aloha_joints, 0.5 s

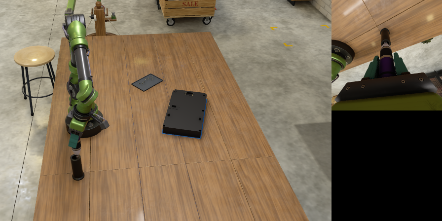R joints 53 4 -29 115 -39 83 96, -11 -311 954, -30 8 -95, -26 -97 0, 40. Camera 143 -1389 1902, 13 78 -61, 99 -14 3
[0.930, 0.071, -0.498, 2.000, -0.684, 1.447, 1.670, 0.42]

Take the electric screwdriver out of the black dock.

[0.789, 0.066, -0.383, 1.786, -0.772, 1.707, 1.510, 0.32]
